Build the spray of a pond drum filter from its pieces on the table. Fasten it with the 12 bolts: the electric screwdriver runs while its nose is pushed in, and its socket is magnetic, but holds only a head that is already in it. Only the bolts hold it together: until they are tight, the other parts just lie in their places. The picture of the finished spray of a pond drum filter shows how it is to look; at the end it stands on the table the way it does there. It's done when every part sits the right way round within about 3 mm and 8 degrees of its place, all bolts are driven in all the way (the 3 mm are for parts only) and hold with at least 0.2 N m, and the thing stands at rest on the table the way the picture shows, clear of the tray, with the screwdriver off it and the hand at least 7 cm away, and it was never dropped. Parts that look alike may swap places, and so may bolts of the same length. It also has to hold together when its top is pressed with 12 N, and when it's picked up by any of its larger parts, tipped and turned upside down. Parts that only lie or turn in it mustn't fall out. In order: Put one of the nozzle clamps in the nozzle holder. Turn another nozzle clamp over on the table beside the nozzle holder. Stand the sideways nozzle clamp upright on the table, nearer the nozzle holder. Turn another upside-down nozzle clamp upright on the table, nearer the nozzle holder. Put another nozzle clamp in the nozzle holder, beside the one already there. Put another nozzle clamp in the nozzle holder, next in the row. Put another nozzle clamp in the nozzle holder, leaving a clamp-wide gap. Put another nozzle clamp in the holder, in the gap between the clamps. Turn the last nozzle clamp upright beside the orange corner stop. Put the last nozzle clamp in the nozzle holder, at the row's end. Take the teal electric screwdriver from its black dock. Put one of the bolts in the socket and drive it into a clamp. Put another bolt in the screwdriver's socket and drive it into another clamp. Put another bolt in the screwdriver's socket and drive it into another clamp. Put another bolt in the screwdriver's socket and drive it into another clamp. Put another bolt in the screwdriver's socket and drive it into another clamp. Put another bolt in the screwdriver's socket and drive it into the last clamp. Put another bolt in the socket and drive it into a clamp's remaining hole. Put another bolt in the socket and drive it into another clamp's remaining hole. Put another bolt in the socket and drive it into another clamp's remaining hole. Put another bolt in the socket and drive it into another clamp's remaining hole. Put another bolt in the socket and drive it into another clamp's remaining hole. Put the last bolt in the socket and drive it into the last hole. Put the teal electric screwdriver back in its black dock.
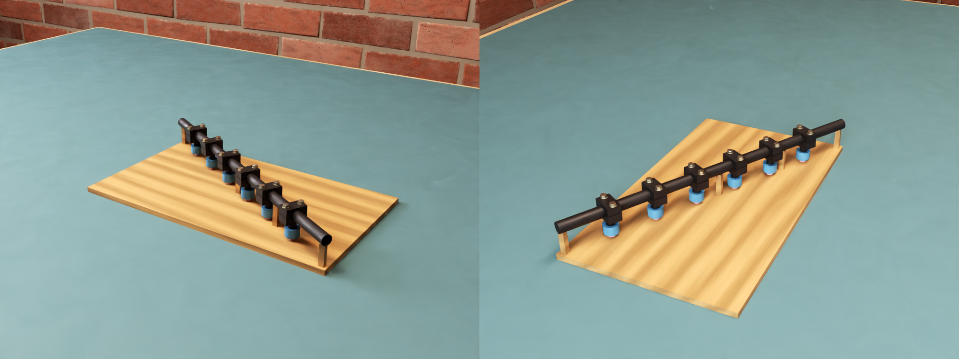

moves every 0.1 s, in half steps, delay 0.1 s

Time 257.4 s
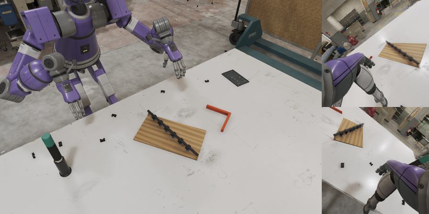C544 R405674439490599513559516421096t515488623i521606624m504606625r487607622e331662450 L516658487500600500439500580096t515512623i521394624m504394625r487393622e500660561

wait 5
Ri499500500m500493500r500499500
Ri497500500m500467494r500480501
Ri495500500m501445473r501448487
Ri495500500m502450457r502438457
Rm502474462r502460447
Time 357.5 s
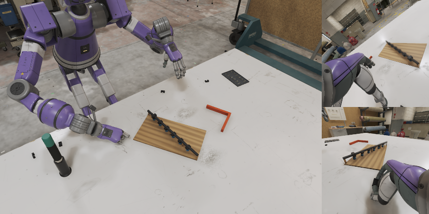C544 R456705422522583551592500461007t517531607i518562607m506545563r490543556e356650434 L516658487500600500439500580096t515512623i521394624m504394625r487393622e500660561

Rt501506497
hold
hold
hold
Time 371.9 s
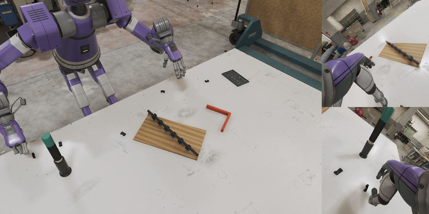C544 R362692390500600501555501417019t517523606i517571607m506543574r490540566e300644467 L516658487500600500439500580096t515512623i521394624m504394625r487393622e500660561

R500532500
R500518500
hold
hold
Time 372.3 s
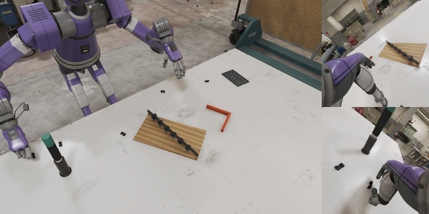C544 R362698390500600501555501417019t517523606i517571607m506543574r490540566e301647467 L516658487500600500439500580096t515512623i521394624m504394625r487393622e500660561

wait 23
R502506501
R507514502
R508524500498502501500
R506532500
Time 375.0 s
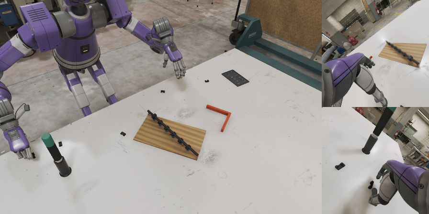C544 R362699391500600500555501417019t517523606i517571607m506543574r490540566e301647467 L516658487500600500439500580096t515512623i521394624m504394625r487393622e500660561

R504528501
R502520499
hold
R500502500
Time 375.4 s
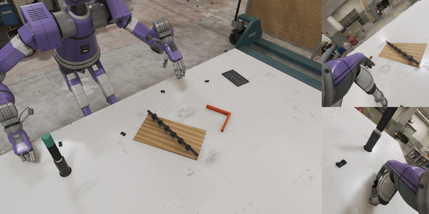C544 R363705390499600500554500416019t517523606i517571607m506543574r490540566e302650468 L516658487500600500439500580096t515512623i521394624m504394625r487393622e500660561

hold
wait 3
R500502500
hold
R500504500
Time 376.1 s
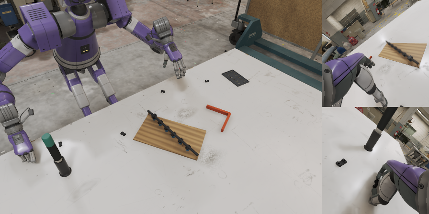C544 R363706391499600500554500416019t517523606i517571607m506543574r490540566e302650468 L516658487500600500439500580096t515512623i521394624m504394625r487393622e500660561

hold
R500504500
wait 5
Ri500501501
Rt500503500i500499501
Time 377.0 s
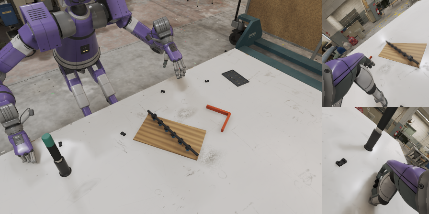C544 R363706390500600500554500416019t517523606i517570607m506543574r490540566e303650468 L516658487500600500439500580096t515512623i521394624m504394625r487393622e500660561

Ri500498500m500500499r500500499
Rt501505499i501495499m500500497r500500497
Rt501505498i501494498
Rt501505498i501495498m500500497r500500497
Rt500504499i500496499m500500497r500500497
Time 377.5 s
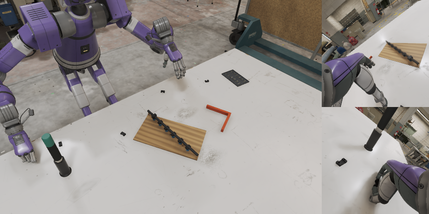C544 R363706391499600500554500416012t517528605i518566606m506543572r490540564e303650468 L516658487500600500439500580096t515512623i521394624m504394625r487393622e500660561

Rm500500497
Rt500503500i500496500m500500497r500500497
Rt501504499i501495499m500500497r500501497
Rt501505499m500500497
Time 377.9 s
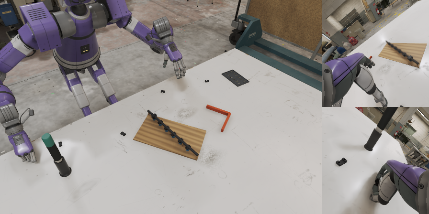C544 R363706391499600500554500416009t517530605i518564606m506544568r490540560e303650468 L516658487500600500439500580096t515512623i521394624m504394625r487393622e500660561

R500500500t501506498i501494498m500500497r500501497
Rt500506498m500500497r500501498
Rm500501498r500501498
Rr500501499
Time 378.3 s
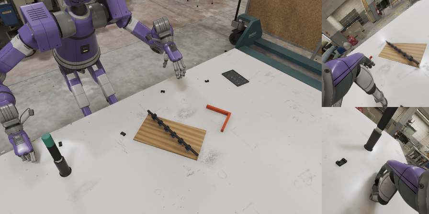C544 R363706390499600500554500416009t518530606i518564607m506544564r490542557e303650468 L516658487500600500439500580096t515512623i521394624m504394625r487393622e500660561

Rm500501499r500501499
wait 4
R500498500
R500494500
R504486501
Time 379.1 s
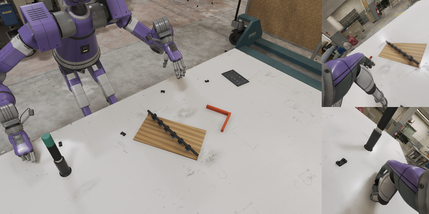C544 R363706391499600500554500416009t518530606i518564607m506545563r490543555e303650468 L516658487500600500439500580096t515512623i521394624m504394625r487393622e500660561

R515478502497500505500
R532476501495498510500
R557480503489498518500
R579488505484498524500
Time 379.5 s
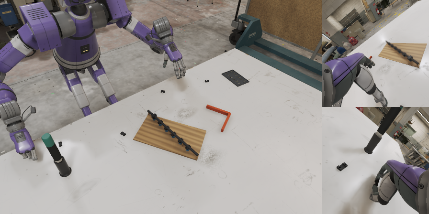C544 R366702391496600498555500416009t518530606i518564607m506545563r490543555e303650466 L516658487500600500439500580096t515512623i521394624m504394625r487393622e500660561

R596492506479498527500
R602496506478498530500
R609496508478498530500
R609496508478498530500
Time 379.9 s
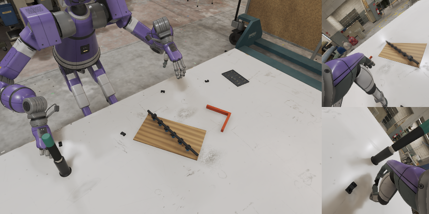C544 R384700391477596484556500417009t517530606i518564607m506545563r490543555e317658457 L516658487500600500439500580096t515512623i521394624m504394625r487393622e500660561

R607498509478496530500
R605500510478496530500
R608500511478496532500
R608500511476498532500
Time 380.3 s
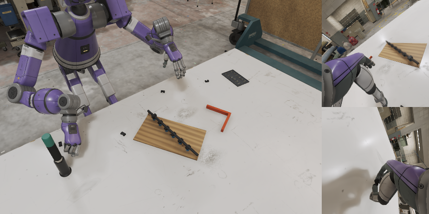C544 R406699392457585469557499418009t517531606i518564607m506545563r490543555e342668451 L516658487500600500439500580096t515512623i521394624m504394625r487393622e500660561

R605500508476498532500i501494498
R602500506478496530500
R596502506479496527500
R590506508481496527500
